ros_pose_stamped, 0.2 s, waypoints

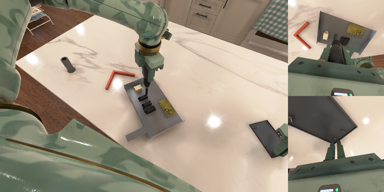R 464 -405 29, -42 -4 -91, 10 -99 0, 9. L 439 183 203, 0 2 -100, -52 -85 -1, 34. Base. Head 28 58. Camera 127 33 599, 47 25 -85, 47 -88 0
right_pose: {position: {x: 0.4640, y: -0.4050, z: 0.0295}, orientation: {x: 0.975, y: 0.050, z: -0.217, w: 0.010}}
right_gripper: {position: 0.0086}
left_pose: {position: {x: 0.4386, y: 0.1826, z: 0.2027}, orientation: {x: -0.962, y: 0.273, z: 0.004, w: 0.007}}
left_gripper: {position: 0.0342}
base: {forward: 0.0000, left: 0.0000, turn_left: 0.000}
head: {pan: 0.490, tilt: 1.011}

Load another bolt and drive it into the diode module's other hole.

right_pose: {position: {x: 0.4640, y: -0.4056, z: 0.0294}, orientation: {x: 0.976, y: 0.043, z: -0.215, w: 0.009}}
right_gripper: {position: 0.0102}
left_pose: {position: {x: 0.4391, y: 0.1825, z: 0.2017}, orientation: {x: -0.962, y: 0.271, z: 0.004, w: 0.009}}
left_gripper: {position: 0.0246}
base: {forward: 0.0000, left: -0.0002, turn_left: 0.001}
head: {pan: 0.489, tilt: 1.011}
